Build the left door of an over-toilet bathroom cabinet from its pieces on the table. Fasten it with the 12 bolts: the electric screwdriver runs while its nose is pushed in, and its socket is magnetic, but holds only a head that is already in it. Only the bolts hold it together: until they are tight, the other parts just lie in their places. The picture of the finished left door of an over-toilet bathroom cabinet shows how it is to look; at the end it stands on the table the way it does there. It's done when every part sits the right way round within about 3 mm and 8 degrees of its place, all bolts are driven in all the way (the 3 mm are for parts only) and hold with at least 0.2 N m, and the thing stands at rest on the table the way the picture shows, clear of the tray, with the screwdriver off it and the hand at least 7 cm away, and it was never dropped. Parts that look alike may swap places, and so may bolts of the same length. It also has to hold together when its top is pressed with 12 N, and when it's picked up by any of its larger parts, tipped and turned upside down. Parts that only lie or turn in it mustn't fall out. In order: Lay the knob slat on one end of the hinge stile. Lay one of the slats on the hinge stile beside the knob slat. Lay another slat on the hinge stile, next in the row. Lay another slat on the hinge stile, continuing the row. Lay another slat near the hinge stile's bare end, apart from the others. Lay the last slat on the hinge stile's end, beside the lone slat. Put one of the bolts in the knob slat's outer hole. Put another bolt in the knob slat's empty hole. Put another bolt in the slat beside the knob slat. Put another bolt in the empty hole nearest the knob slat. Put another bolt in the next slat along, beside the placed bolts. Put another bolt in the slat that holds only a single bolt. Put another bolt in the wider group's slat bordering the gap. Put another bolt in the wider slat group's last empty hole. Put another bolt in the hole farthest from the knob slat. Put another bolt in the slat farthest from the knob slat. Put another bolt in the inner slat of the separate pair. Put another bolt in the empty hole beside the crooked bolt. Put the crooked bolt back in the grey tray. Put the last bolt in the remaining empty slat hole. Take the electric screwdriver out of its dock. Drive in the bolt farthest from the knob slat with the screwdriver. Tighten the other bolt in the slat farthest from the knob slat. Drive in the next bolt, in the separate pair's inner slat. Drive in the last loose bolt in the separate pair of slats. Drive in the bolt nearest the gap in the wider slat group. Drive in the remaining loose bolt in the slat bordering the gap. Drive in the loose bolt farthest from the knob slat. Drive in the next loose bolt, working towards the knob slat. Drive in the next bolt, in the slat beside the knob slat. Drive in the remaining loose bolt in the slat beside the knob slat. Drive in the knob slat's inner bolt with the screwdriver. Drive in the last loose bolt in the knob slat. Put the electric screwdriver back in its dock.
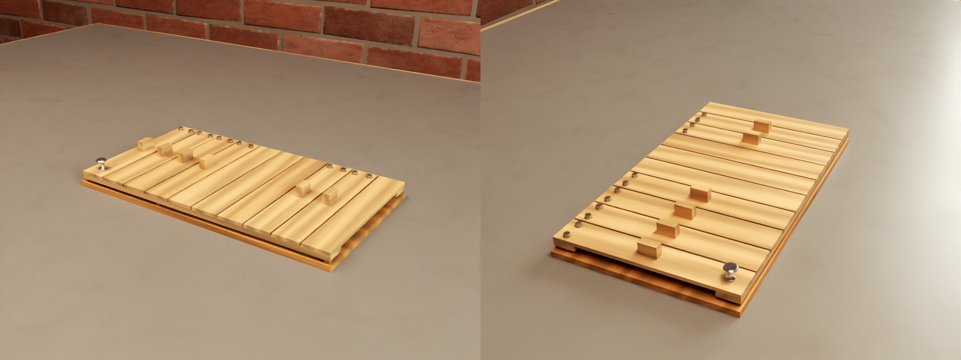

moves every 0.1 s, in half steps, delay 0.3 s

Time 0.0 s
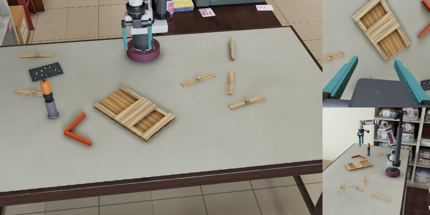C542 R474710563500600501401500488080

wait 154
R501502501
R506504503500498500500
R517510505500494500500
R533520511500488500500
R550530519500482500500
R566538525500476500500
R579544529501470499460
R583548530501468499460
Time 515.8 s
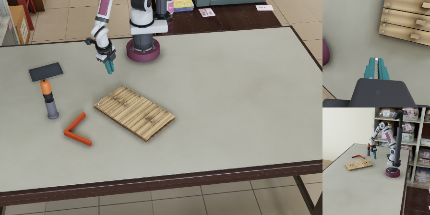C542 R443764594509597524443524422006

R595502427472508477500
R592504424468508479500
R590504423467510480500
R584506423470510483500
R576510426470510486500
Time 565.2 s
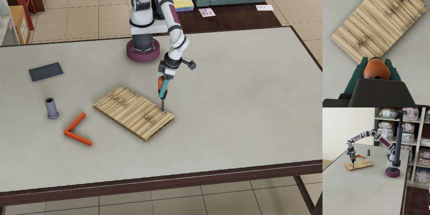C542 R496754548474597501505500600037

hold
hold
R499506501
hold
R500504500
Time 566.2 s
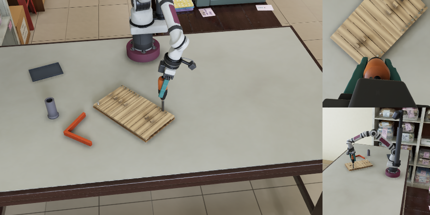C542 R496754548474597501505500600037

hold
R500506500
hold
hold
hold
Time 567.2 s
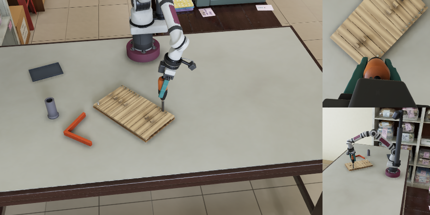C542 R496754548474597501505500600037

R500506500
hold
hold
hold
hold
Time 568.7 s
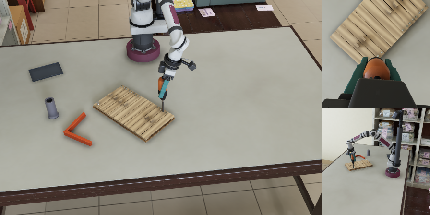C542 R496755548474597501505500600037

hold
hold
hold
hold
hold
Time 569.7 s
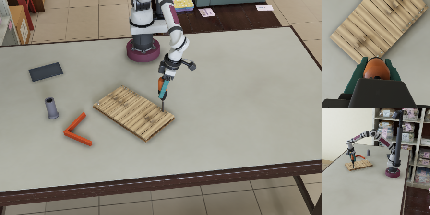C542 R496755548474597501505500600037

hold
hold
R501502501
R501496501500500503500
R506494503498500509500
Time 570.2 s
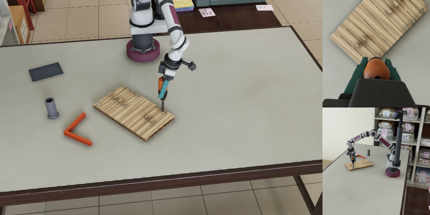C542 R496755548474597501505500600037

R512496505495500514500
R519496506492500520500
R523496508491500524500
R527498509491500524500
R527500509491500524500
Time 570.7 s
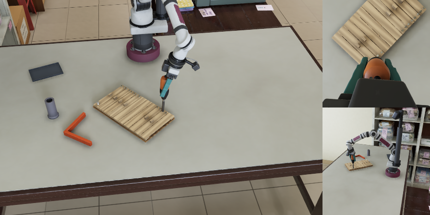C542 R498754549466594498504504600037

R526502507491500524500
R523502508491500524500
R519500506494500519500
R510496504496500510500
R503492500
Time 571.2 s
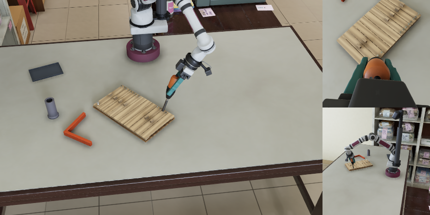C542 R504754551444582491503513599037

R496486499501500496500
R491484498504500490500
R487488499504500487500
R482488499505500483500
R469488498509500476500
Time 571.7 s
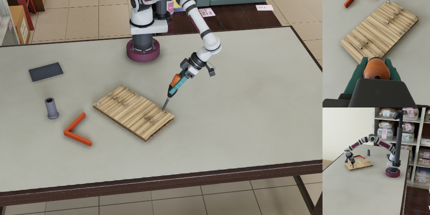C542 R505752551440579489502515599037

R462490497513500468500
R459494498513500465500
R464496497510500468500
R474500498508500477500
R483500498504500487500
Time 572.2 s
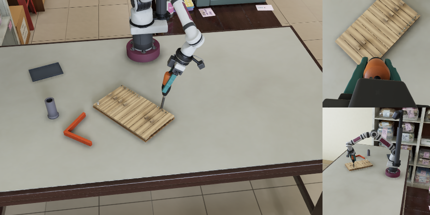C542 R498750551459591496504506600037

hold
R499498499
hold
hold
R500498500501500499500
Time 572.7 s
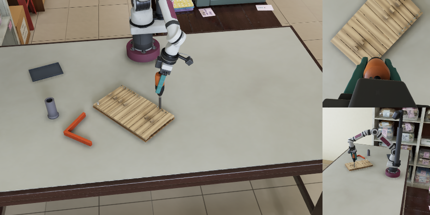C542 R493750550474596500505501600037

hold
hold
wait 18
R501502501
R501506501
R501508501
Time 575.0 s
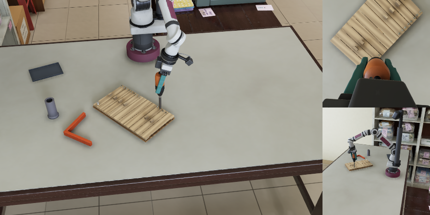C542 R493751550474597501505500600037

R500508500
R500506500
R500508500
R500510500
R500508500
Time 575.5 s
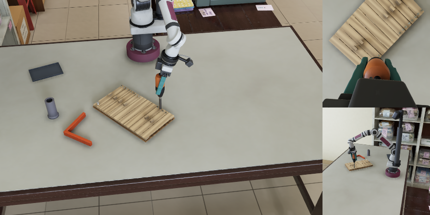C542 R493752550474597501505500600037

hold
R500506500
hold
R500506500
hold
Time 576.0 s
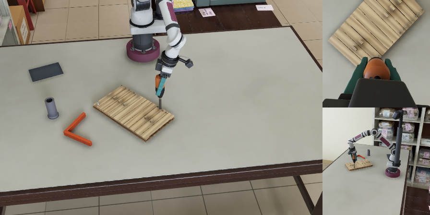C542 R493753551474596501505500600037

R500506500
hold
hold
hold
hold
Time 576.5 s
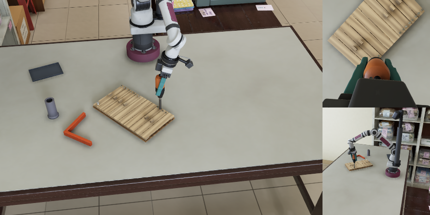C542 R493754551474596501505500600037

hold
hold
hold
hold
hold
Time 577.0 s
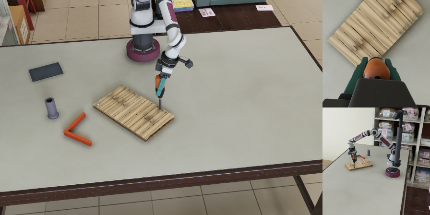C542 R493754551474596501505500600037

hold
hold
hold
hold
hold
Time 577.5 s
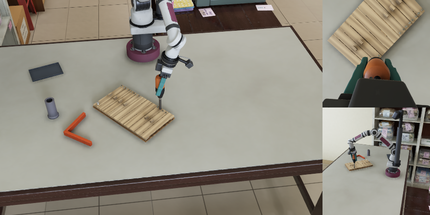C542 R493754551474596501505500600037

hold
hold
hold
R500506500
hold
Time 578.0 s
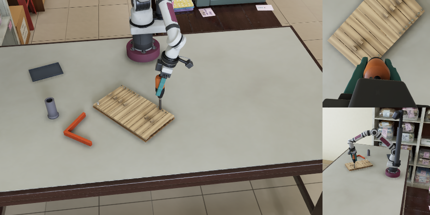C542 R493754551474596501505500600037

hold
hold
hold
hold
R500506500
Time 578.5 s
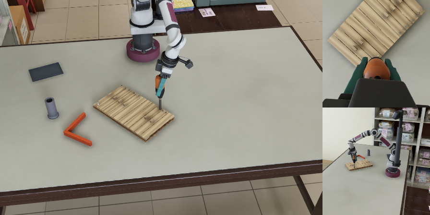C542 R493754551474596501505500600037

hold
hold
hold
R500506500
hold
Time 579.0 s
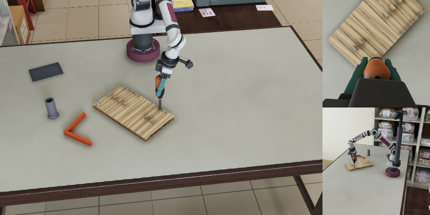C542 R493754551474596501505500600037

hold
hold
hold
R500506500
hold
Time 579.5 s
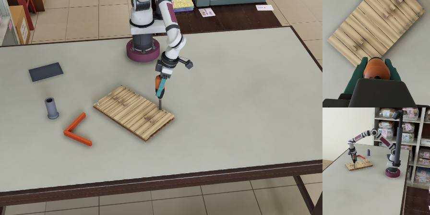C542 R493754551474596501505500600037

hold
hold
R500506500
hold
hold
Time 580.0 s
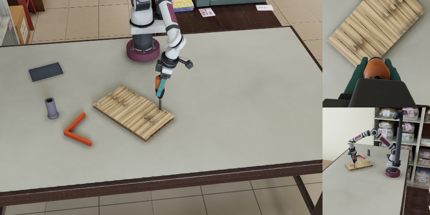C542 R493755551474596501505500600037

R500506500
hold
hold
hold
hold
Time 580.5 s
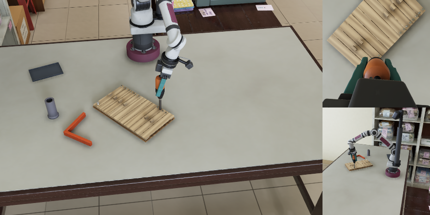C542 R493755551474596501505500600037

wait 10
R500500500499500501500
R501494501499500504500
R509494502496500510500
R514496505492500517500
R520498508492500523500
R524498509491500524500
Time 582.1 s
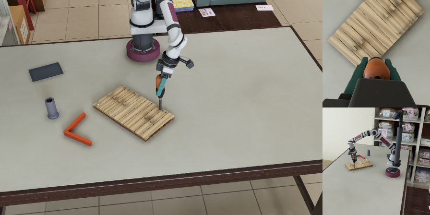C542 R494754551472596500505501600037

R527500509491500524500
R527500509491500524500
R526502507491500524500
R523502508492500520500
R516500504495500514500
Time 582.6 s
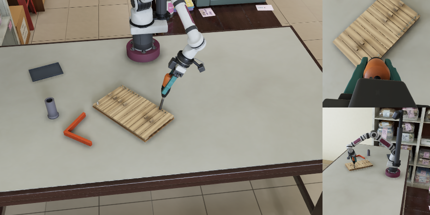C542 R499754553450586493503510599037

R509496502496500507500
R501488499500500500500
R494484497503500494500
R489484498504500490500
R484488499504500487500
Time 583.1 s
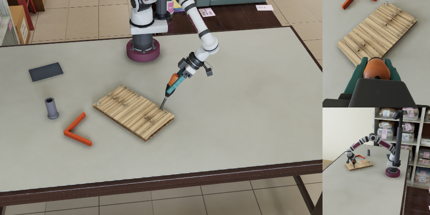C542 R503754554438578488501516599037

R476490500508500480500
R465488500510500471500
R457490499513500465500
R457496499513500465500
R466498499509502473500
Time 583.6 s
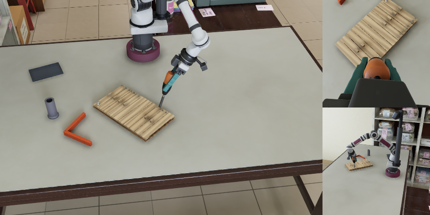C542 R499751554450586493503510599037

R477500498506502481500
R487500499504500490500
hold
hold
hold
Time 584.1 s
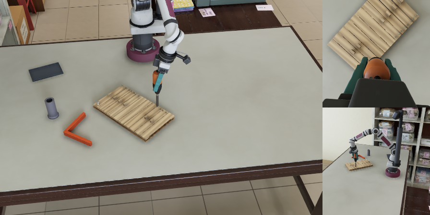C542 R490751553473596501505501600037

hold
hold
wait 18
R500502500
R501506501
R501508501
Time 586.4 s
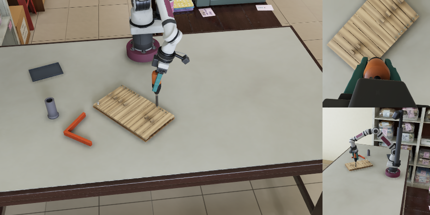C542 R490751553474596501505500600037

R500506500
R500506500
R500508500
R500510500
R500510500
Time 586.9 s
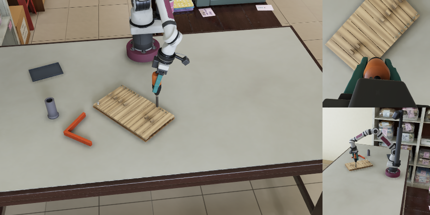C542 R490752554474597501505500600037

R500510500
hold
hold
hold
R500506500
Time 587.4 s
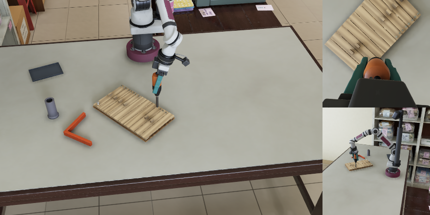C542 R490753554474596501505500600037

hold
hold
hold
hold
hold
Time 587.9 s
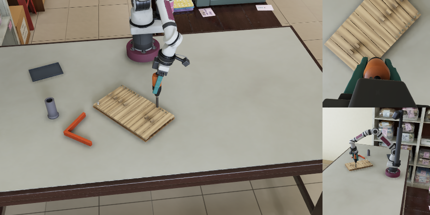C542 R490754553474596501505500600037

hold
hold
hold
hold
hold
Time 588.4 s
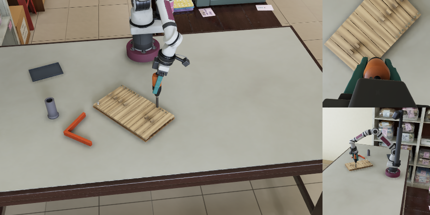C542 R490754553474596501505500600037

hold
hold
hold
hold
hold
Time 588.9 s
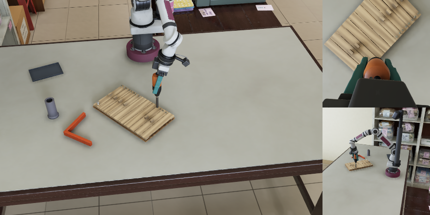C542 R490754553474596501505500600037

hold
R500506500
hold
hold
hold
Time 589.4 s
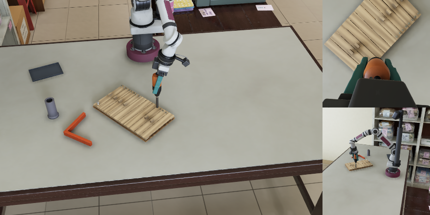C542 R490754553474596501505500600037

hold
hold
R500506500
hold
hold
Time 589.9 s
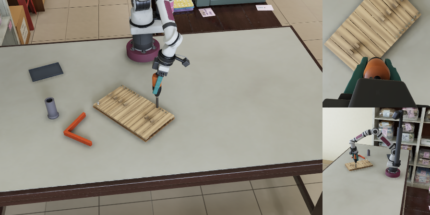C542 R490754553474596501505500600037

hold
hold
R500506500
hold
hold
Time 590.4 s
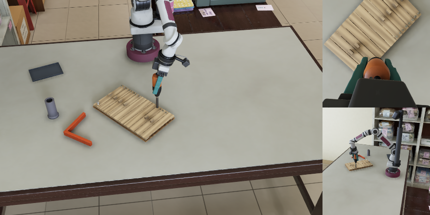C542 R490754553474596501505500600037

hold
hold
hold
R500506500
hold
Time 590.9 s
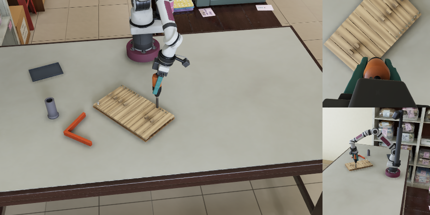C542 R490754553474596501505500600037

hold
hold
R500506500
hold
hold
hold
R500508500
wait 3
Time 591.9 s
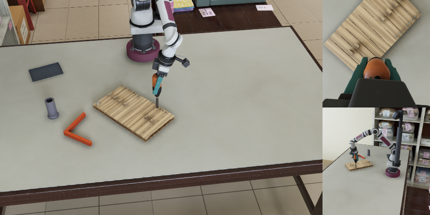C542 R490755553474596501505500600037

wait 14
R500504500
R501496501499500501500
R506494503496500507500
R512496505495500514500
R517498505492500520500
R523498508491500524500
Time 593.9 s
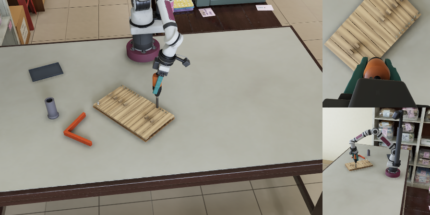C542 R490754554472596501505501600037

R526498507493500526500
R527500509491500524500
R526500507491500524500
R523502508492500523500
R519500506494500519500
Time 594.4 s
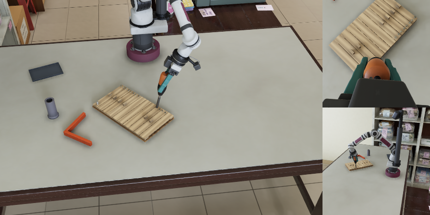C542 R495754555451587494504509600037

R513498504
R504492501
R497486500501500496500
R492484500501500493500
R486488503504500493500
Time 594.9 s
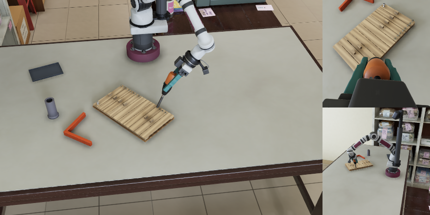C542 R500754557438578489502515599037

R478488509505500491500
R463484517504500487500
R450484525505500483500
R439486531508502480500
R434490534510502477500
